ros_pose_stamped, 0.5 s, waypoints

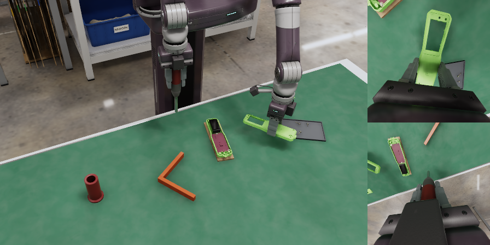R 355 -249 993, -1 1 -100, -21 -98 -1, 32. L 528 34 833, 0 0 -100, -57 82 0, 50. Base. Camera 1165 -625 1682, -64 32 -69, 44 90 1
right_pose: {position: {x: 0.3549, y: -0.2493, z: 0.9934}, orientation: {x: -0.994, y: 0.108, z: 0.003, w: 0.003}}
right_gripper: {position: 0.0323}
left_pose: {position: {x: 0.5285, y: 0.0341, z: 0.8335}, orientation: {x: -0.298, y: 0.955, z: 0.001, w: 0.003}}
left_gripper: {position: 0.0495}
base: {forward: 0.0000, left: 0.0000, turn_left: 0.000}

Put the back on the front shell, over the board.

right_pose: {position: {x: 0.3549, y: -0.2492, z: 0.9943}, orientation: {x: -0.994, y: 0.108, z: 0.003, w: 0.003}}
right_gripper: {position: 0.0223}
left_pose: {position: {x: 0.4964, y: -0.0353, z: 0.8334}, orientation: {x: -0.028, y: 1.000, z: -0.002, w: -0.001}}
left_gripper: {position: 0.0451}
base: {forward: 0.0000, left: 0.0002, turn_left: 0.000}
